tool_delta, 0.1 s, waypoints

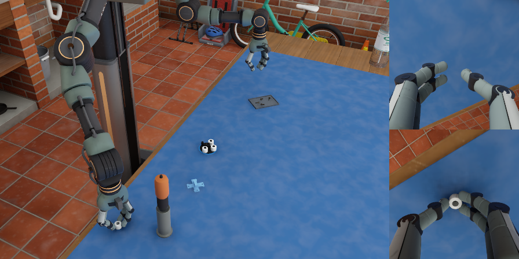R -219 902 712, 0 100 0, 78 0 63, 13, tips 0 -16 146, 12 15 147, -12 14 147. L 297 844 1568, 4 100 1, -90 4 -44, 21, tips 0 19 146, 12 -18 147, -12 -18 147. Base. Camera 924, 1 61 79, 100 -1 0

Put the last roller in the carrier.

R500500500499500499487t500510496i500493497m500493497 L500500500502500500500t500500500i500501500m500501500 B500500500
